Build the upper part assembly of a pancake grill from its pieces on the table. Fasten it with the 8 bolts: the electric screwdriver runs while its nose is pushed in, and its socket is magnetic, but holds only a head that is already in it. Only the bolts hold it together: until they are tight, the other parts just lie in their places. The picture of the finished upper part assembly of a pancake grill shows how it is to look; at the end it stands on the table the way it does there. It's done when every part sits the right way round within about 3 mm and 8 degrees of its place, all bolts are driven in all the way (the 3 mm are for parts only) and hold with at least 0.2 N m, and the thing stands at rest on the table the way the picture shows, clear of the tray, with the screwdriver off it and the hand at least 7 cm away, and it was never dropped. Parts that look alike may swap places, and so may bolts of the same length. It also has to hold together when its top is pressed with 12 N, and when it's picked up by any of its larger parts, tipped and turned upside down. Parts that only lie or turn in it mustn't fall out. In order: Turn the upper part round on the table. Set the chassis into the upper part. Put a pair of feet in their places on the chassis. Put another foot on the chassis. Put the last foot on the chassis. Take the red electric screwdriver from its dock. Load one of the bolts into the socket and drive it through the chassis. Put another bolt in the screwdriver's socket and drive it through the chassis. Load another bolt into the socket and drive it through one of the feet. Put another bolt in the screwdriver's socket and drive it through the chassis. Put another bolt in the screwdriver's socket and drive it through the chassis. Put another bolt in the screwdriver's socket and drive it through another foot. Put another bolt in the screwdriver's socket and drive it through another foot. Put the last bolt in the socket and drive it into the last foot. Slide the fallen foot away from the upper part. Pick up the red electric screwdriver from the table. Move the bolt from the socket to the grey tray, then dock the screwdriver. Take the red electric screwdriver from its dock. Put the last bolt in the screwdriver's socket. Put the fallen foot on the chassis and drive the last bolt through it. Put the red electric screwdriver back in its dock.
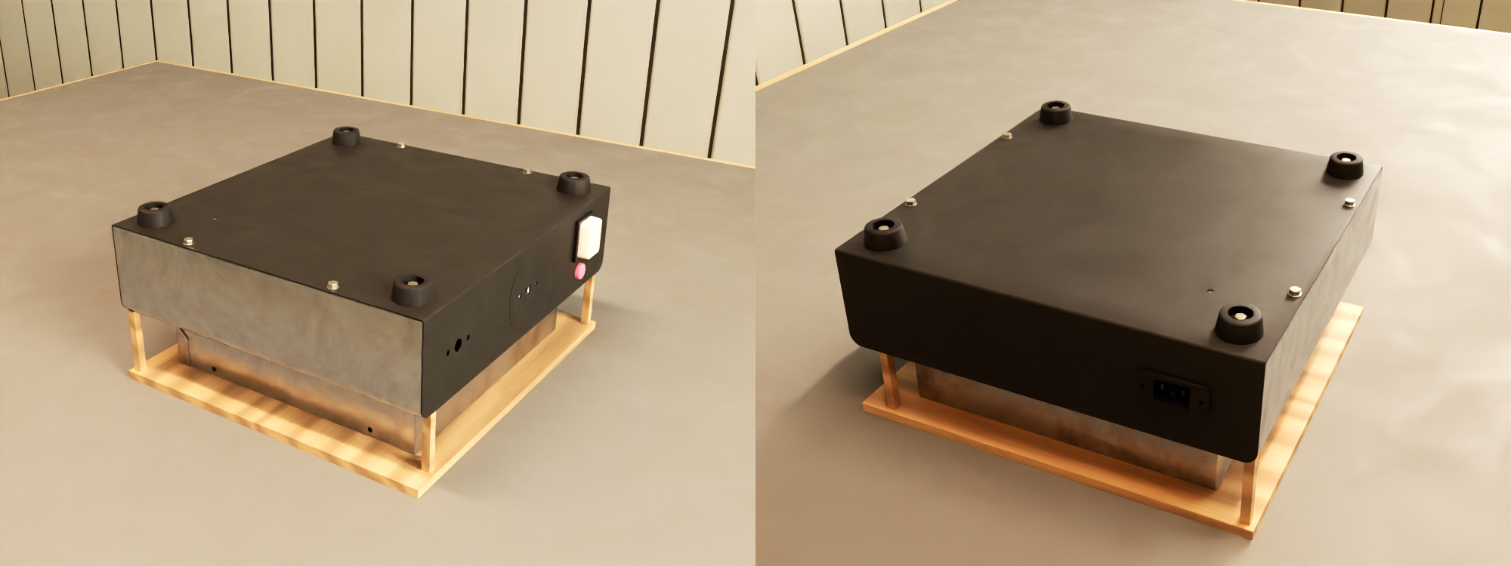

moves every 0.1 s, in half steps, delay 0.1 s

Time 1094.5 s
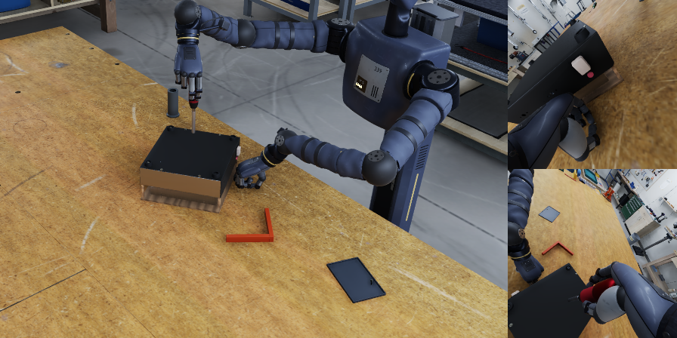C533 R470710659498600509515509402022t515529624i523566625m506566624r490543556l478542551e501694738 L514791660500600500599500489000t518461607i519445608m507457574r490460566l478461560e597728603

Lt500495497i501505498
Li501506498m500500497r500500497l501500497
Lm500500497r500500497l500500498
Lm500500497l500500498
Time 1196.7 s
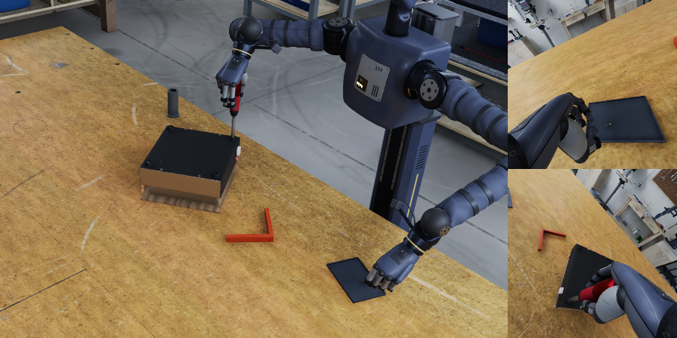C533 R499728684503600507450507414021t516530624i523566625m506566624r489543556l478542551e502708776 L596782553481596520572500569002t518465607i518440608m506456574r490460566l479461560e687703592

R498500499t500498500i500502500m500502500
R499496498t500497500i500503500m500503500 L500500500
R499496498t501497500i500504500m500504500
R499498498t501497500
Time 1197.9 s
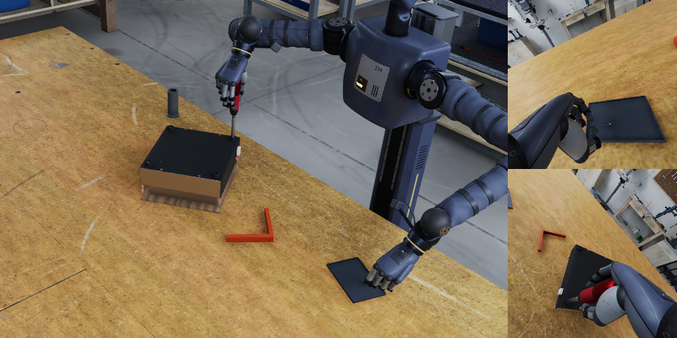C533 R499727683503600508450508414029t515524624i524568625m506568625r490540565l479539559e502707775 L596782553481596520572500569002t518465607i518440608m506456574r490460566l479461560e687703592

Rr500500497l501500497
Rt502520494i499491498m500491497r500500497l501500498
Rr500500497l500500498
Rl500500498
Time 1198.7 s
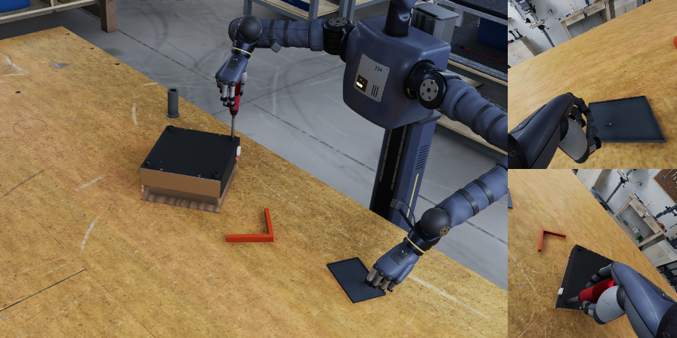C533 R499727683503600508450508414022t516529624i524566625m506566624r490541558l479540553e502707775 L596782553481596520572500569002t518465607i518440608m506456574r490460566l479461560e687703592

Rl500501499
Rr500501499
Rr500501499l500501499
hold
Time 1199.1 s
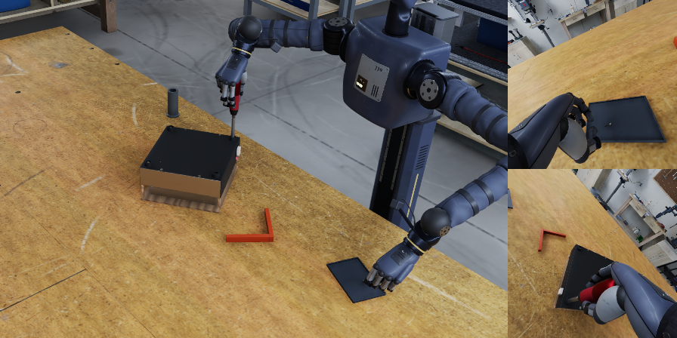C533 R499727683503600508450508414022t516529624i524566625m506566624r490542557l479541552e502707775 L596782553481596520572500569002t518465607i518440608m506456574r490460566l479461560e687703592

Rr500501499
hold
hold
hold
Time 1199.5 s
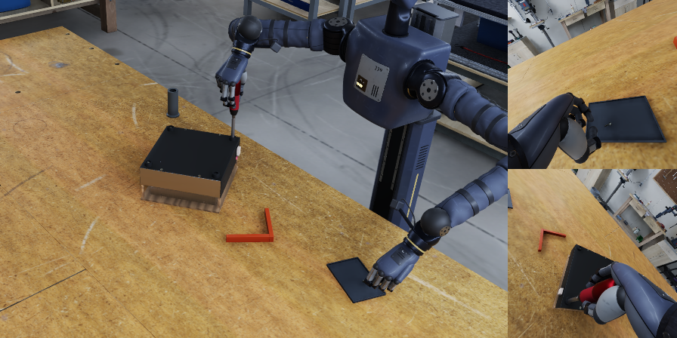C533 R499727683503600508450508414022t516529624i524566625m506566624r490543556l478542551e502707775 L596782553481596520572500569002t518465607i518440608m506456574r490460566l479461560e687703592

hold
hold
hold
hold
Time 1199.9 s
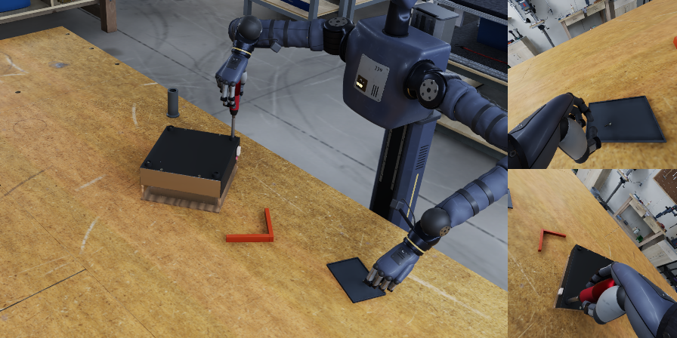C533 R499727683503600508450508414022t516529624i524566625m506566624r490543556l478542551e502707775 L596782553481596520572500569002t518465607i518440608m506456574r490460566l479461560e687703592

Rm499492498
hold
hold
hold
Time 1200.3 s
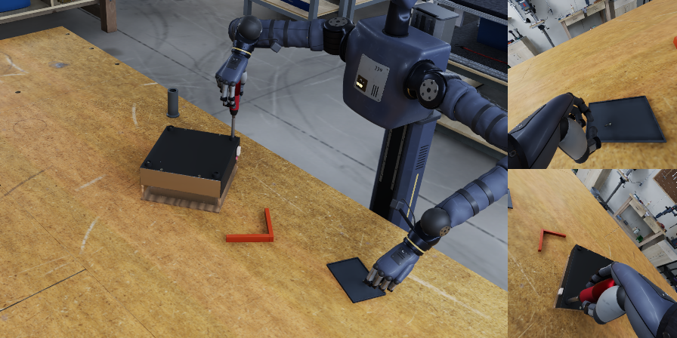C533 R499727683503600508450508414022t516529624i524566625m506566625r490543556l478542551e502707775 L596782553481596520572500569002t518465607i518440608m506456574r490460566l479461560e687703592

Rt501520494
hold
hold
hold
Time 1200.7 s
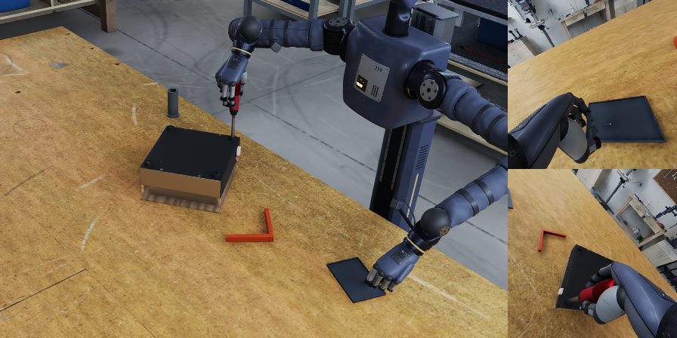C533 R499727683503600508450508414022t515529624i524566625m506566625r490543556l478542551e502707775 L596782553481596520572500569002t518465607i518440608m506456574r490460566l479461560e687703592

hold
hold
hold
hold
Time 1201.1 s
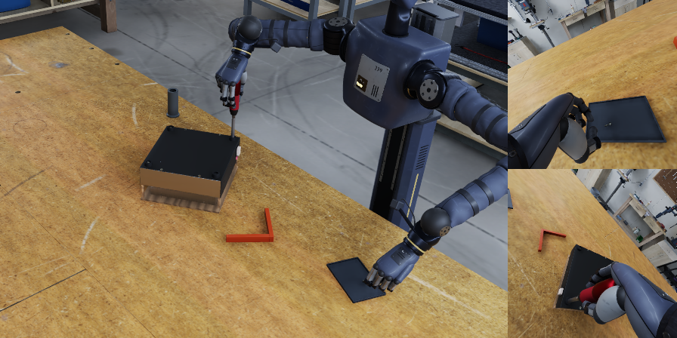C533 R499727683503600508450508414022t515529624i524566625m506566625r490543556l478542551e502707775 L596782553481596520572500569002t518465607i518440608m506456574r490460566l479461560e687703592

hold
hold
hold
hold
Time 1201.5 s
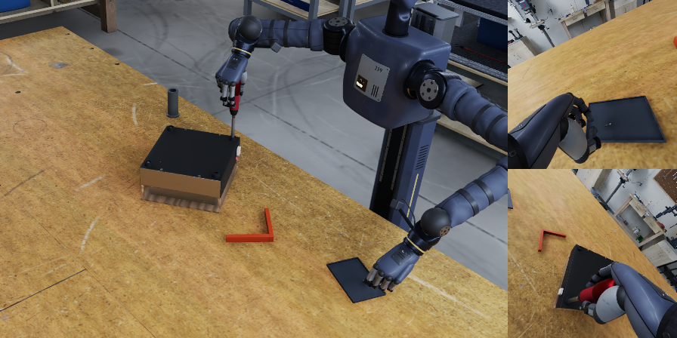C533 R499727683503600508450508414022t515529624i524566625m506566625r490543556l478542551e502707775 L596782553481596520572500569002t518465607i518440608m506456574r490460566l479461560e687703592

hold
hold
hold
hold
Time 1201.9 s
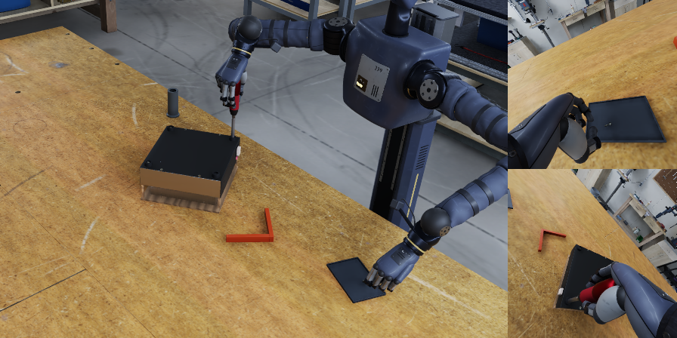C533 R499727683503600508450508414022t515529624i524566625m506566625r490543556l478542551e502707775 L596782553481596520572500569002t518465607i518440608m506456574r490460566l479461560e687703592

hold
hold
hold
hold
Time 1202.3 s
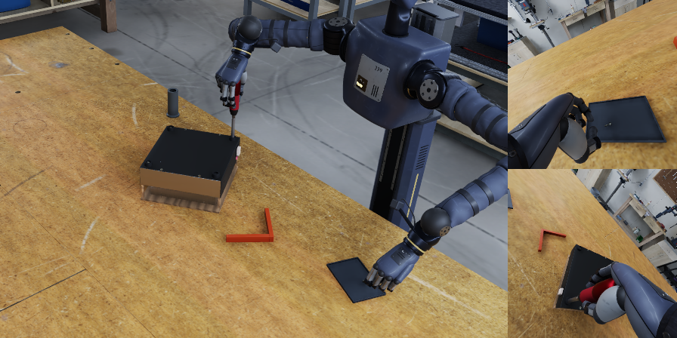C533 R499727683503600508450508414022t515529624i524566625m506566625r490543556l478542551e502707775 L596782553481596520572500569002t518465607i518440608m506456574r490460566l479461560e687703592

hold
hold
hold
hold
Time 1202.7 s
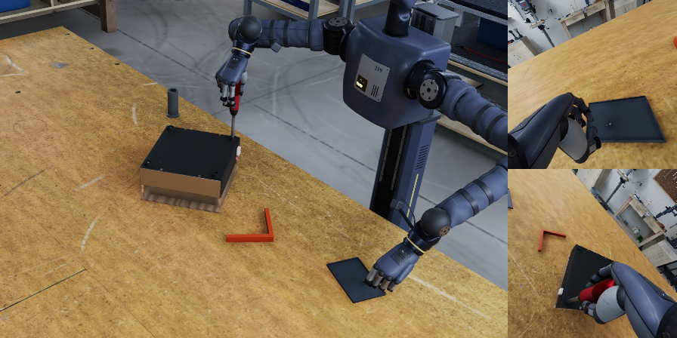C533 R499727683503600508450508414022t515529624i524566625m506566625r490543556l478542551e502707775 L596782553481596520572500569002t518465607i518440608m506456574r490460566l479461560e687703592

hold
hold
hold
hold
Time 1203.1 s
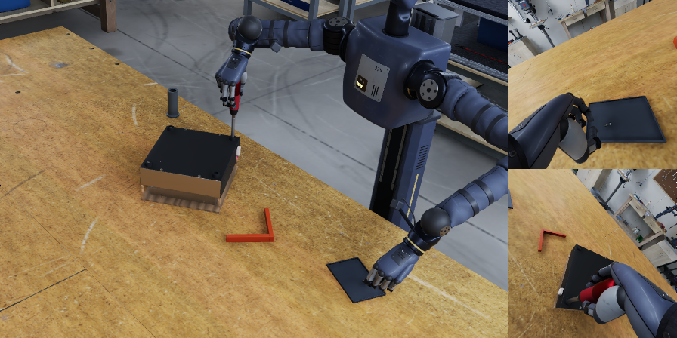C533 R499727683503600508450508414022t515529624i524566625m506566625r490543556l478542551e502707775 L596782553481596520572500569002t518465607i518440608m506456574r490460566l479461560e687703592

hold
hold
Rt500520494
hold
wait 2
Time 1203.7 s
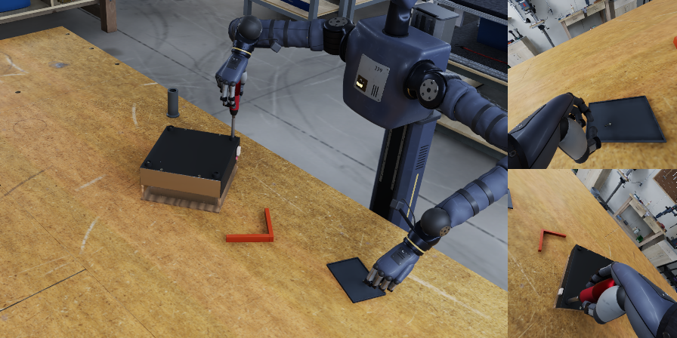C533 R499727683503600508450508414022t515529624i524566625m505566625r490543556l478542551e502707775 L596782553481596520572500569002t518465607i518440608m506456574r490460566l479461560e687703592

hold
Rt501520493
hold
hold
Rm501492497
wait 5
Rm499492497
hold
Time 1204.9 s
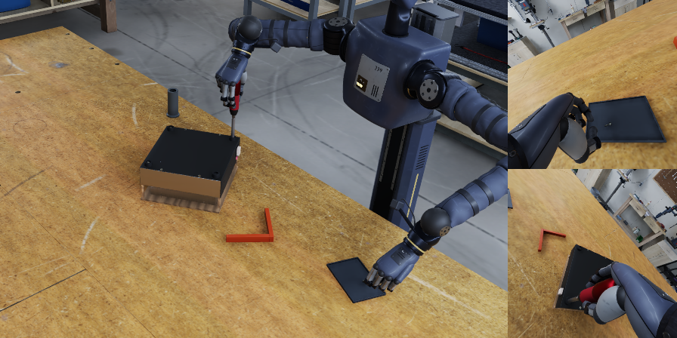C533 R499727683503600508450508414022t515529624i524566625m507566625r490543556l478542551e502707775 L596782553481596520572500569002t518465607i518440608m506456574r490460566l479461560e687703592

hold
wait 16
L499502502
L497506503500502500500
L492510506500504500500
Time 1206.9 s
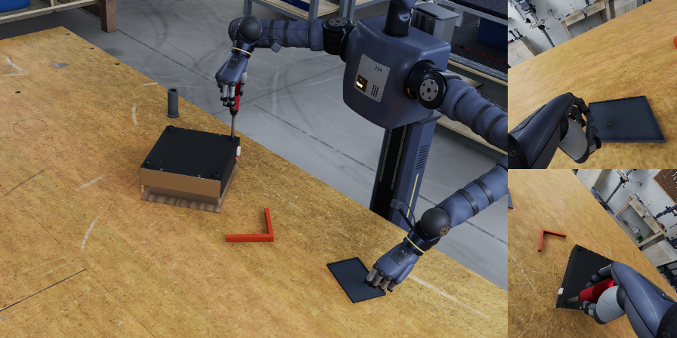C533 R499727683503600508450508414022t515529624i524566625m506566625r490543556l478542551e502707775 L595783553481596520572500569002t518465607i518440608m506456574r490460566l479461560e687703592

L489516509500508500500
L489520511500510500500
L486524513500510500500
L486522513500508500500
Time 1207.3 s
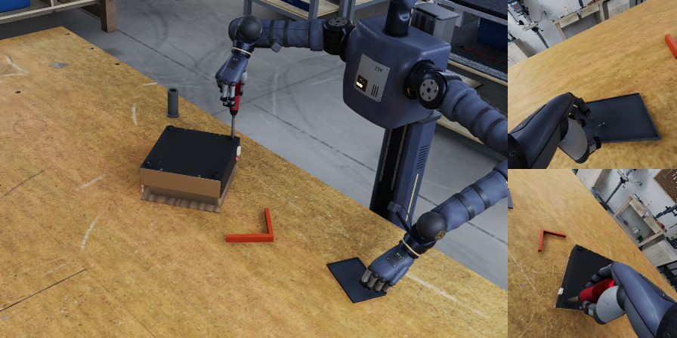C533 R499727683503600508450508414022t515529624i524566625m506566625r490543556l478542551e502707775 L593786555482596521576500565002t518465607i518440608m506456574r490460566l479461560e686706592

L491518510500506500500
L495514505500504500500
Rt502520494 L498512501
L498508499
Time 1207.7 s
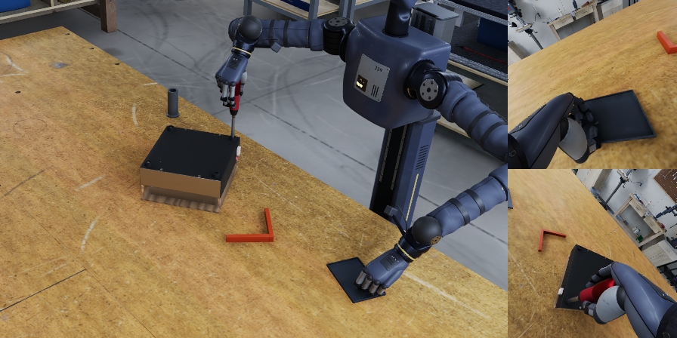C533 R499727683503600508450508414022t515529624i524566625m506566625r490543556l478542551e502707775 L591790557483596522579500562002t518465606i518440608m506456574r490460566l479461560e685711592

L500508500t500501500
L500510500
hold
Rt501520493 Li499500500
L501508502501500498500t499500501
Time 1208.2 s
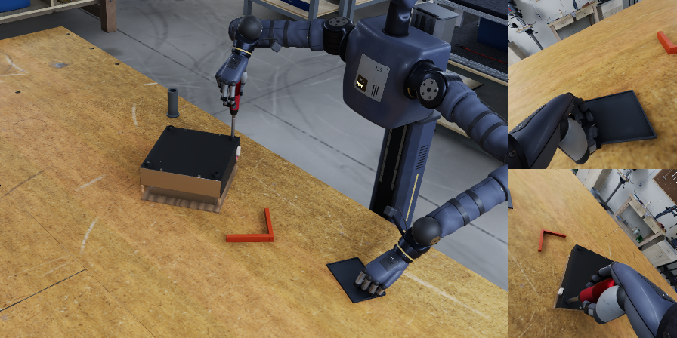C533 R499727683503600508450508414022t515529624i524566625m506566625r490543556l478542551e502707775 L591790557483596522579500562002t518466606i519441607m506456574r490460566l479461560e685712592

hold
Li499499501
hold
Lt500497501i500503501
Lt500496501i500504501
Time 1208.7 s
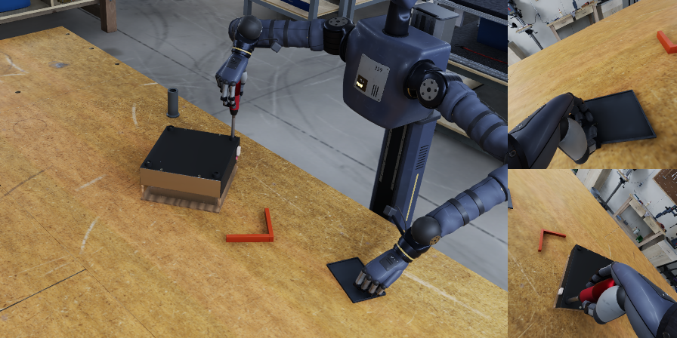C533 R499727684503600508450508414022t515529624i524566625m506566625r490543556l478542551e502707775 L591790557483596522579500562002t518465606i518441607m506456574r490460566l479461560e685712592

Li501505500
Li501505500
Li501505500
Lt500499500
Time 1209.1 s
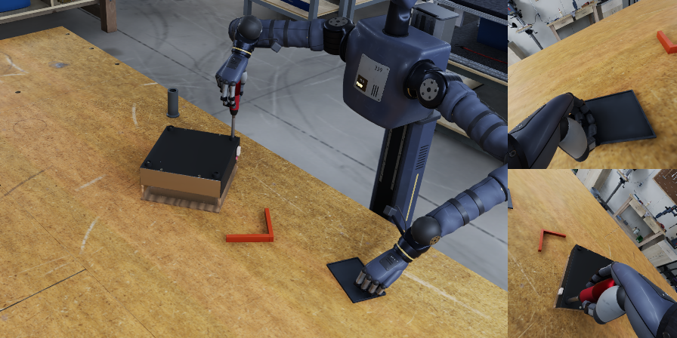C533 R499727684503600508450508414022t515529624i524566625m506566625r490543556l478542551e502707775 L591790557483596522579500562000t518462606i519446608m506457574r490460566l479461560e685712592

Lt500501499i500502499
Lt500498498i500503498m500500498r500500498l500500498
Lm500500497r500500497
Lt500496499i500504499m500500497l501500497
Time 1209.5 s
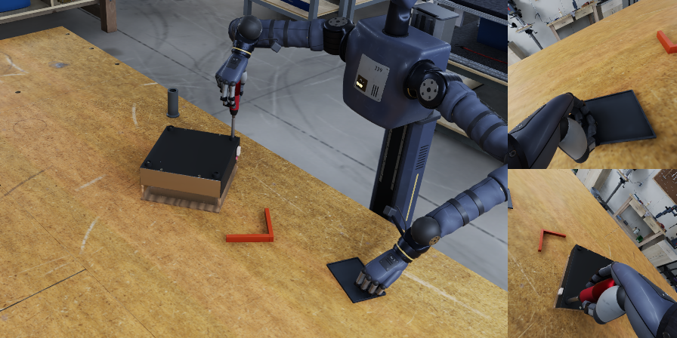C533 R499727683503600508450508414022t515529624i524566625m506566625r490543556l478542551e502707775 L591790557483596522579500562000t518462605i519448607m506456573r490460565l479461559e685712592

Lm500500497r500500497
Lt501495498i501505498m500500497r500500497l501499497
L502506501t500494497i501506497m500500497
L502500499t500493497m500500497r500500497l500500498
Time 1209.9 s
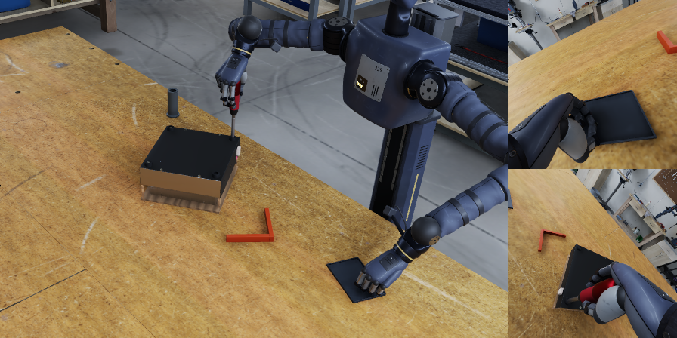C533 R499727683503600508450508414022t515529624i524566625m506566625r490543556l478542551e502707775 L591790557483596522579500562000t518462605i519449607m506456569r491460561l479461555e685712592

L502494499t501492496i502507496m500500497l500500498
L502488501m500500497r499499498
L501482502t501491496i501508495m500500497r499499498l500499498
L501482502t501491495m500499498
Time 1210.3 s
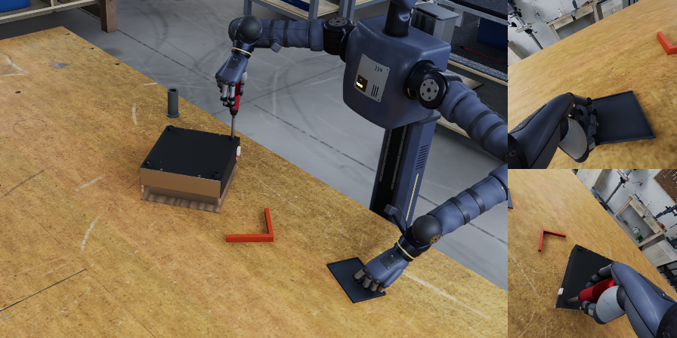C533 R499727683503600508450509414022t515529624i524566625m506566625r490543556l478542551e502707775 L591789557483596522579500562000t517461606i524450607m506456565r490459559l479460553e685710592

L500488500t502492496m500499498r500499498
L498494499t503494497i501506496m500499499l500499499
Lt504497499i501503498m500500501r500499500l500499500
Lm500501503r500500502l500500502
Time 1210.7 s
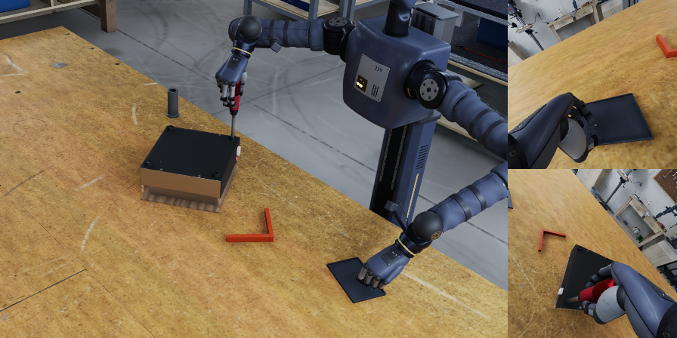C533 R499727683503600508450508414022t515529624i524566625m506566625r490543556l478542551e502707775 L591786557483596522579500562000t516461606i519449608m506455563r490458557l478459552e685709592

L500500500m500501504r500500503
Lt501495498i501504497l501501502
Li500505497
Lt500494497
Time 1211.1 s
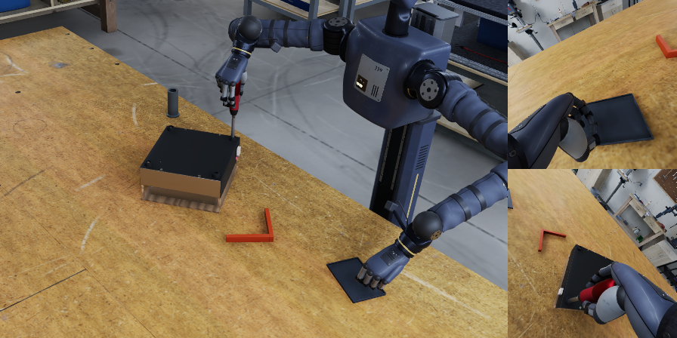C533 R499727683503600508450508414022t515529624i524566625m506566625r490543556l478542551e502707775 L591786557483596522579500562000t519461606i520449608m506456567r490458560l479460554e685709592

Li501506496m500500499r500500499l500500499
Lt501493496
Lt501492496i502507495m500499498r500499498l500499499
Li502508495l500499499
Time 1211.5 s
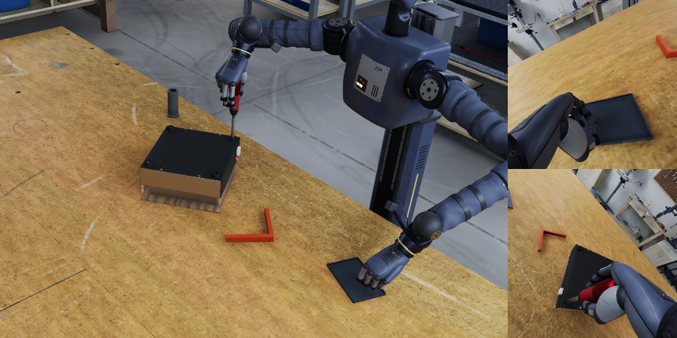C533 R499727683503600508450508414022t515529624i524566625m506566625r490543556l478542551e502707775 L591786557483596522579500562000t518461606i519449608m506456566r490458559l479460553e685709592

Lt501491495m500499498r500499498l500499499
Li500509494m500500498l500500499
Ll500500499
hold
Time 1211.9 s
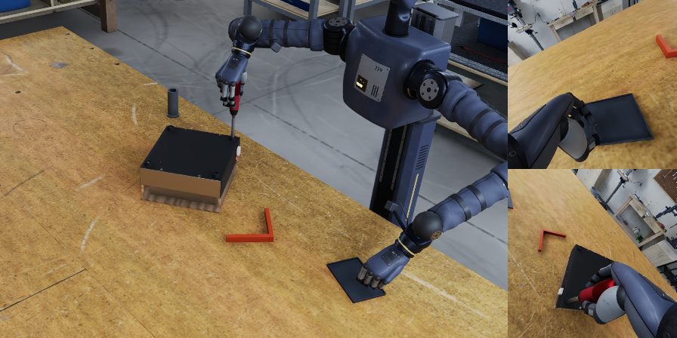C533 R499727683503600508450508414022t515529624i524566625m506566625r490543556l478542551e502707775 L591786557483596522579500562000t518461606i519449608m506455564r490457557l478459552e685709592

Lr499499499l500499499
hold
Lm500499499
hold
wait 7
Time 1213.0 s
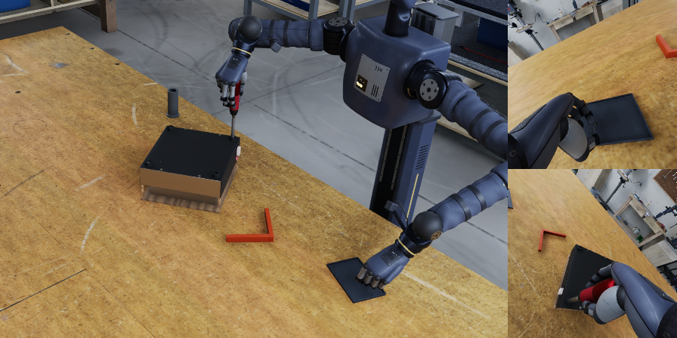C533 R499727683503600508450508414022t515529624i524566625m506566625r490543556l478542551e502707775 L591786557483596522579500562000t518461606i520449608m506454563r489457556l478458551e685709592

hold
hold
hold
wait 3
L498498501502502501500t501488493i502511492
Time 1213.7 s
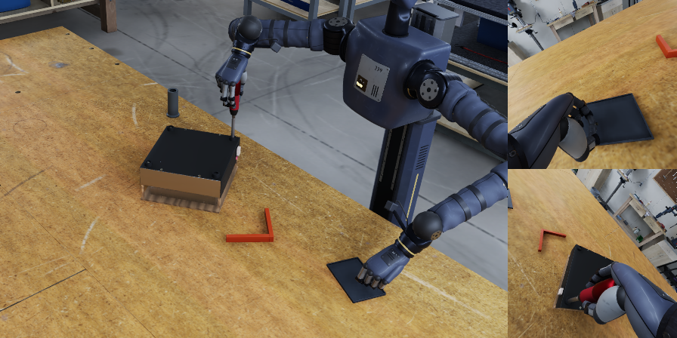C533 R499727683503600508450508414022t515529624i524566625m506566625r490543556l478542551e502707775 L591786557483596522579500562000t518461606i520449608m506454563r489457556l478458551e685709592

L493494509505502504500i502512492
L485490517511504505500
R498500499 L474486526517506507500
R498498499 L465482536525508509500
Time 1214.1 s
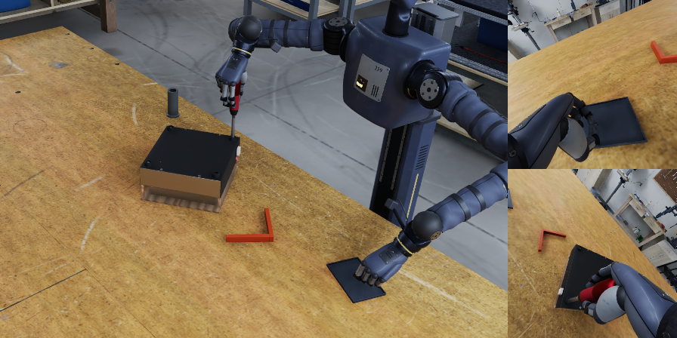C533 R499727683503600508450508414022t515529624i524566625m506566625r490543556l478542551e502707775 L589785560481594528580498560000t518461606i519449608m506454563r489457556l478458551e685709592

R500494500 L458478547530508512500t502488492
R500488500 L456476554532510513500
R500480500 L456476556532510513500e480530497
R502472499 L456476554532510513500
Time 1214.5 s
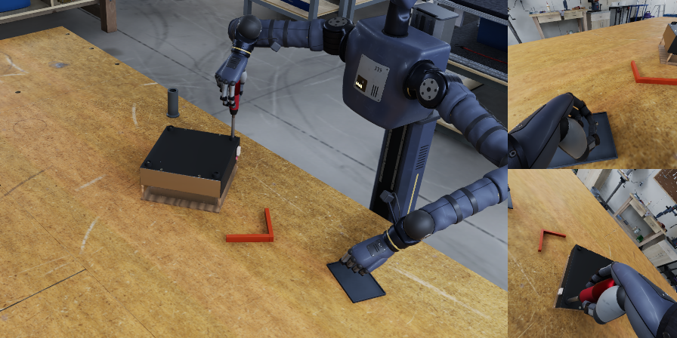C533 R499726683504600508450509414022t515529624i524566625m506566625r490543556l478542551e502707775 L580780571476584549584493553000t518461606i519449608m506455563r489457556l478458551e683715592

R502466499 L455478552532510513500
R505462491500498500500 L455480552534510513500
R513464477 L453480551534510513500
R524472457500496500500 L454480554532510513500
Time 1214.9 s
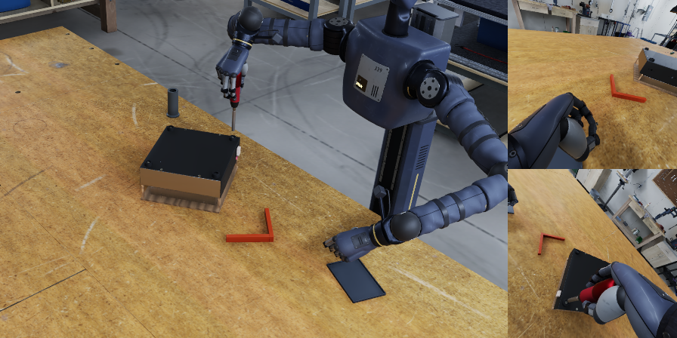C533 R500719682503600508451508413022t515529624i524566625m506566625r490543556l478542551e501704772 L570774583473567569589490545000t518461606i519449608m506455563r489457556l478458551e677723591

R533480439500494500500 L454480554531510515500
R539488426500492500500 L456480554531510515500
R545494421500490500500e497484420 L456480554532510513500e461542506
R548496418500490500500 L456480554532510513500
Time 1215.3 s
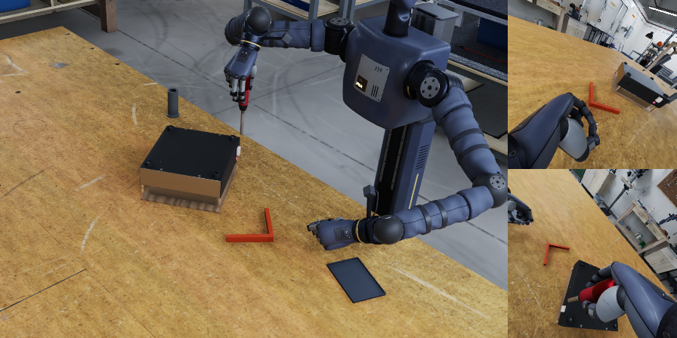C533 R507715668503600508455509411022t515529624i524566625m506566625r490543556l478542551e499701759 L560769595473547584593490535000t518461606i519449608m506455563r489457556l478458551e670734593

R548496418498490499500 L454482556534510513500
R548496418498492499500 L454482556534510513500
R549494420498492499500 L454482556532510513500
R551492421498490499500 L453482558532510513500e451540520
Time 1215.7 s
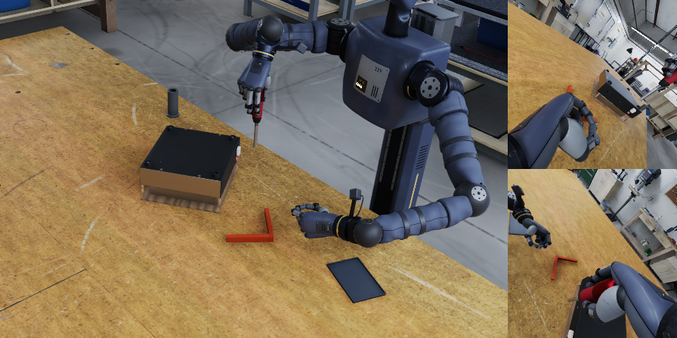C533 R517715650503600508461509408022t515529623i524566625m506566625r490543556l478542551e501699741 L550764608477522595596492526000t518461606i519449608m506455563r489457556l478458551e660744595

R549494418500490500500 L453482558532510513500
R545496419500492500500 L454482556532510513500
R542498424498492499500 L455484552530508512500
R533502441498494501500 L461484545526508511500
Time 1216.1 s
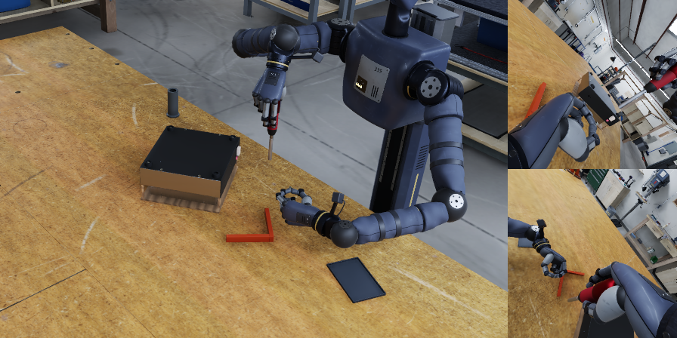C533 R528714633503600509468509406022t515529623i524566625m506566625r490543556l478542551e506696723 L540760620483497599599496517000t518461606i519449608m506455563r489457556l478458551e648753601

R524504459498496501500e517492467 L469486537521506508500
R515506477 L480490528513504506500e473522524
R507506489498498499500 L489496516505502504500
R503506497 L496500507502500501500e495516511
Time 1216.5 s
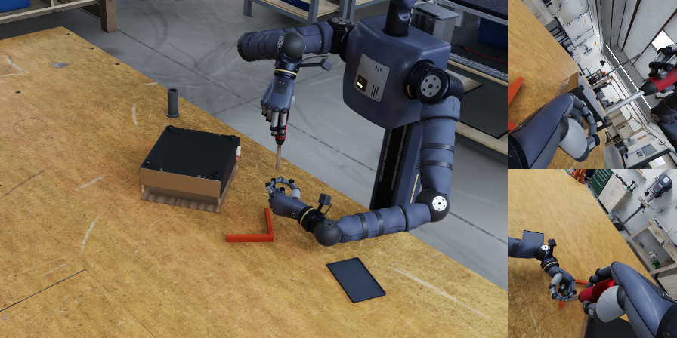C533 R532716625502600508470508405022t515529623i524566625m506566625r490543556l478542551e511695714 L534757627488484598599500512000t518461606i519449608m506455563r489457556l478458551e640758607

R500500500
R501500502
hold
hold
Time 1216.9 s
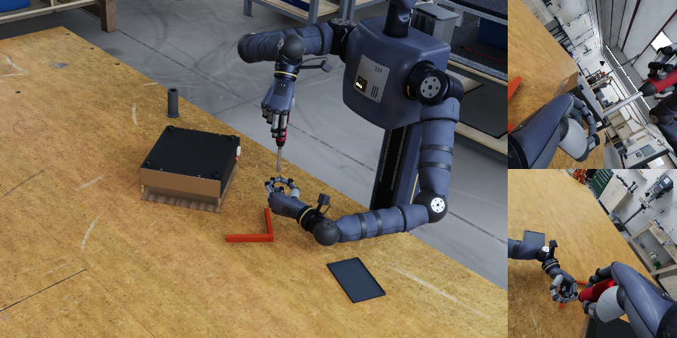C533 R532716625503600508471508405022t515529623i524566625m506566625r490543556l478542551e511696714 L534757627488483598599500513000t518461606i519449608m506455563r489457556l478458551e639760608

hold
hold
hold
hold
hold
hold
hold
hold
hold
hold
Lt501488492
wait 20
Rm500491496
hold
hold
hold
hold
hold
hold
hold
hold
Rm500492497
hold
hold
Lt502484489i504515488
Lt502481486i504518485
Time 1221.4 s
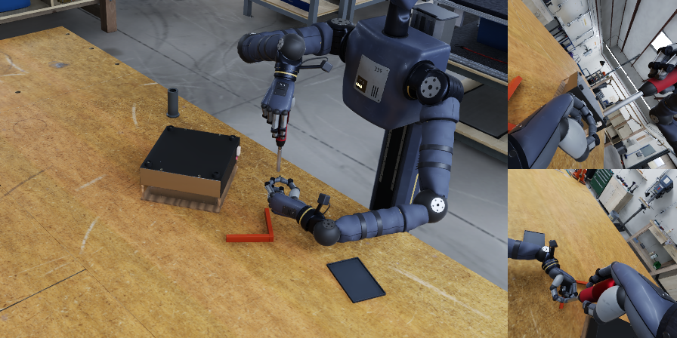C533 R532716625503600508471508405022t515529623i524566625m506566625r490543556l478542551e511696714 L534757627488483598599500513000t518461606i519449608m506455563r489457556l478458551e639760608

Lt502480486
hold
hold
hold
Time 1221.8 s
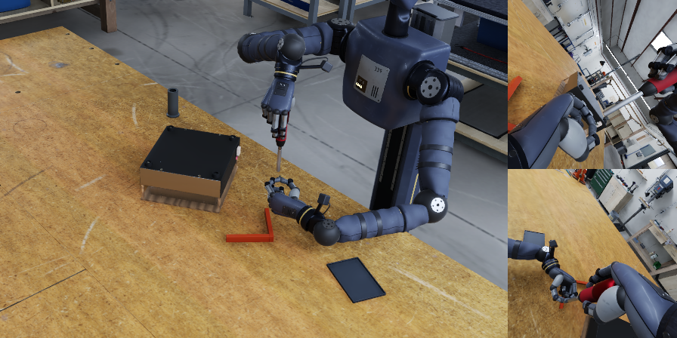C533 R532716625503600508471508405022t515529623i524566625m506566625r490543556l478542551e511696714 L534757627488483598599500513000t518461606i519449608m506455563r489457556l478458551e639760608

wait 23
R503502503
R505506504
R507510504
R507512504
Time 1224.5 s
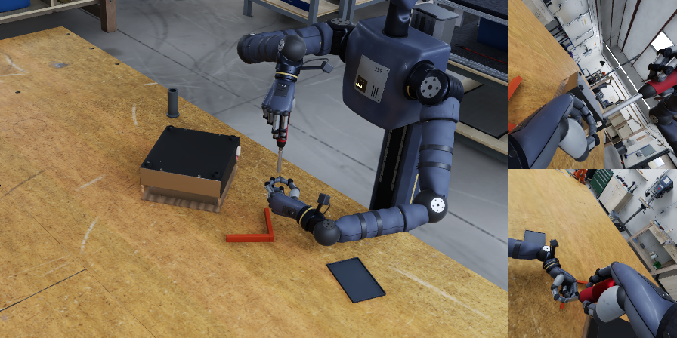C533 R533718625503600508471508405022t515529623i524566625m506566625r490543556l478542551e511697714 L534757627488483598599500513000t518461606i519449608m506455563r489457556l478458551e639760608

R507514504
R505514504500498500500 L502498501
R504510501500494500500
R502506501500488500500
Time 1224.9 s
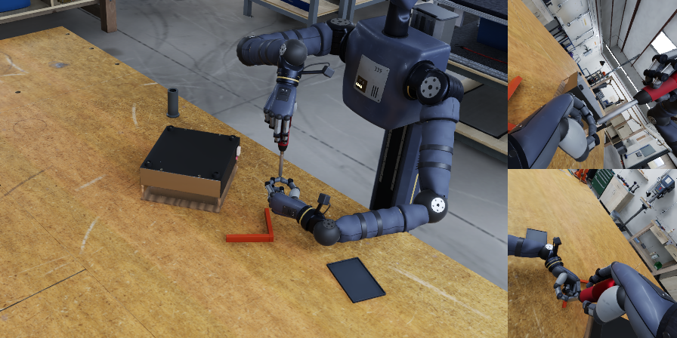C533 R534721626503600508472508404022t515529623i524566625m506566625r490543556l478542551e510699715 L534756627488483598599500512000t518461606i519449608m506455563r489457556l478458551e639760608

R500502500500480500500
R500502500500472500500
R500502500500466500500
R500502500500462500500e496504505
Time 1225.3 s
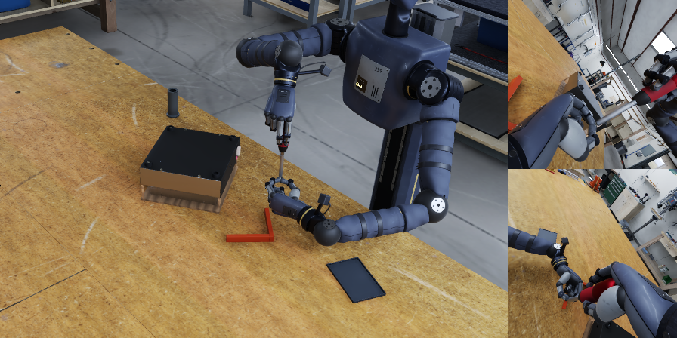C533 R534722625501600508489508401022t515529623i524566625m506566625r490543556l478542551e510700716 L534757627488483598599500513000t517461606i519449608m506455563r489457556l478458551e639760608

R500502500500462500500 Le498500501
R500500500500462500500
R502500501500462500500
R501504502500462500500i498491497
